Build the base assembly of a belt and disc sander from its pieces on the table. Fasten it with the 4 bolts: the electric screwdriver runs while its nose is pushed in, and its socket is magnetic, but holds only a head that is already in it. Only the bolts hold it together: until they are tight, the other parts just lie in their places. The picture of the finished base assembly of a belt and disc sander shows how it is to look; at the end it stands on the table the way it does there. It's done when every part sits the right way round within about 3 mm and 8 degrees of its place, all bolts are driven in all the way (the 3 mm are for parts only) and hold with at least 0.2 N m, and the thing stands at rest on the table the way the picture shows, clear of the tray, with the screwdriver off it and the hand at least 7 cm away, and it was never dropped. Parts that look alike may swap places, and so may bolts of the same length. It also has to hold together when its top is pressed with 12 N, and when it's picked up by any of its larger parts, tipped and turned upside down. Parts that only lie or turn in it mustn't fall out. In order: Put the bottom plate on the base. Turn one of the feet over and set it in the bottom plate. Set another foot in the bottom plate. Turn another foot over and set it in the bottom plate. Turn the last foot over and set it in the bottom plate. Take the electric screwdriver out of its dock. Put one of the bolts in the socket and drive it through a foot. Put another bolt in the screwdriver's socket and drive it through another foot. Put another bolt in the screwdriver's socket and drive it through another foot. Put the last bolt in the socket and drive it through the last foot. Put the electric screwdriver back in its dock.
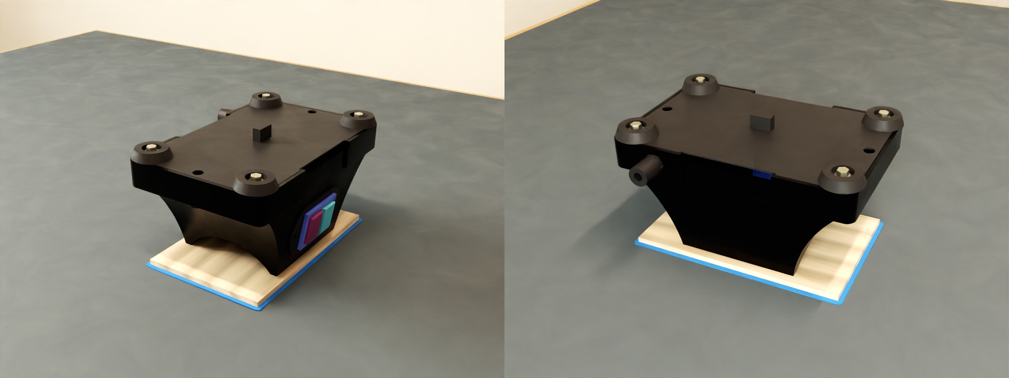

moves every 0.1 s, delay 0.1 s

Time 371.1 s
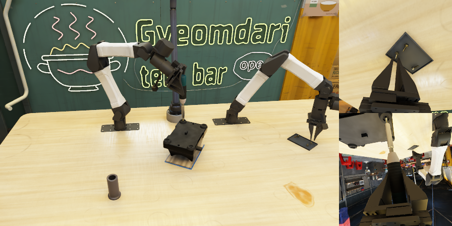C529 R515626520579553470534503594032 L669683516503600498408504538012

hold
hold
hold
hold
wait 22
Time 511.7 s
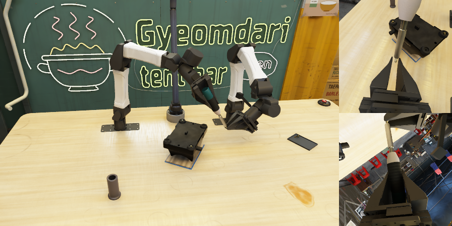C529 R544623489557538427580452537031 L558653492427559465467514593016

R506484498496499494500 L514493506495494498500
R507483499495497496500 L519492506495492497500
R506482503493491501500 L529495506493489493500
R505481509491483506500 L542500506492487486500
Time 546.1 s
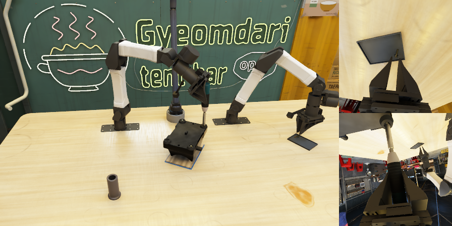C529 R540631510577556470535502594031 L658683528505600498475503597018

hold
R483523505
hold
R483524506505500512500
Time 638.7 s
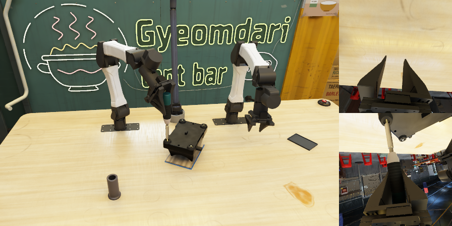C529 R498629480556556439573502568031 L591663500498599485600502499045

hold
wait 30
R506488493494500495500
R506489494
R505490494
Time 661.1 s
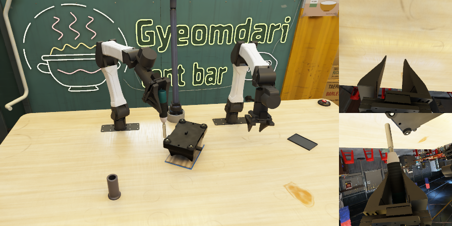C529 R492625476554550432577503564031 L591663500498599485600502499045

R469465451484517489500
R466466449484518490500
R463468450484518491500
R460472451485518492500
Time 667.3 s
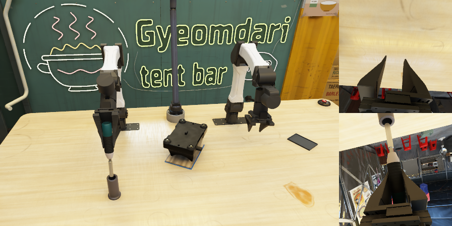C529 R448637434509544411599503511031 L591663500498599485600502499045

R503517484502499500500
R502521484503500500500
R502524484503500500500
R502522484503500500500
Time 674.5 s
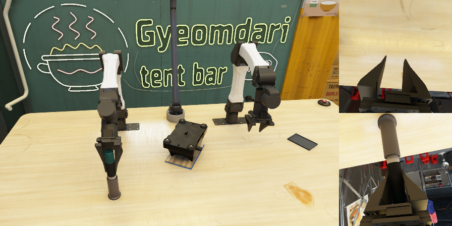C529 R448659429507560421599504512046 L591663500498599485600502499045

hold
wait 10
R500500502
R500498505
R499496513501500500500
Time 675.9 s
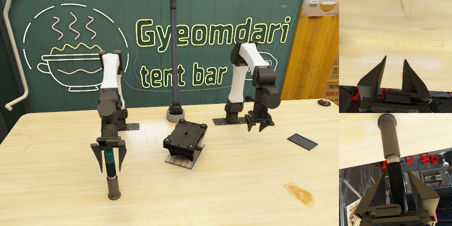C529 R448658429507560421599504512058 L591663500498599485600502499045

R498491523
R497490531
R497490535502501500500
R497491534
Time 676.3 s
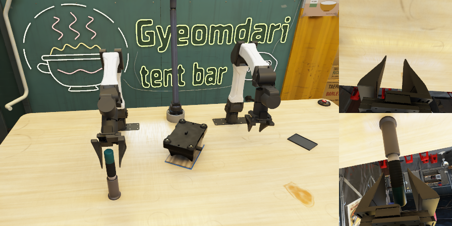C529 R448655435507559420599504512058 L591663500498599485600502499045

R496490531
R495490528
R495490526
R496492523
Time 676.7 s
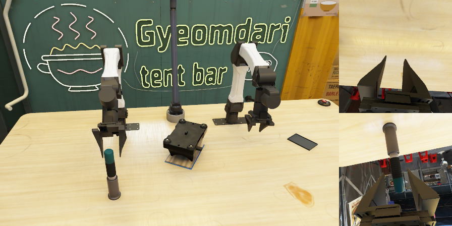C529 R446651443507559420599504512058 L591663500498599485600502499045

R497495519
R498499514
hold
R499503507
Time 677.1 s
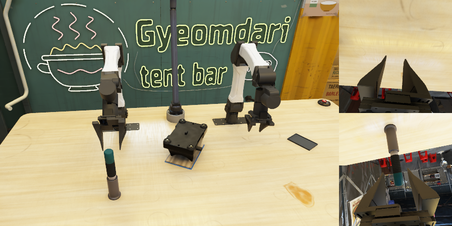C529 R446648447507559420599504512058 L591663500498599485600502499045

hold
hold
hold
hold
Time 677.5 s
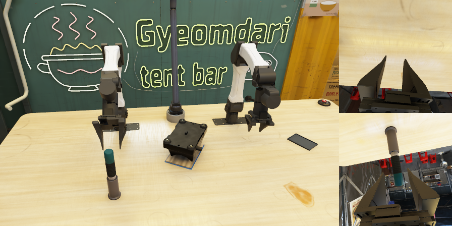C529 R446648448507560420599504512058 L591663500498599485600502499045

hold
hold
hold
hold
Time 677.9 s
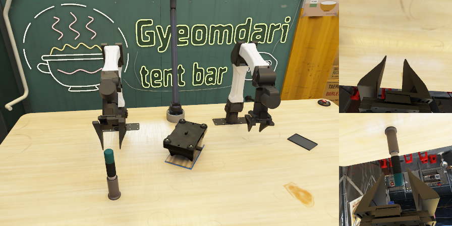C529 R446648448507560421599504512058 L591663500498599485600502499045

hold
hold
hold
hold
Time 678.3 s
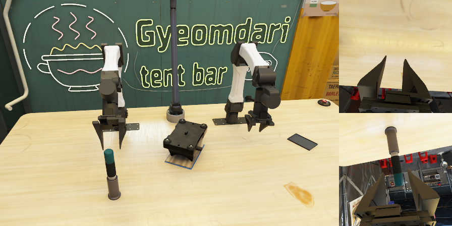C529 R446648448507560421599504512058 L591663500498599485600502499045

done
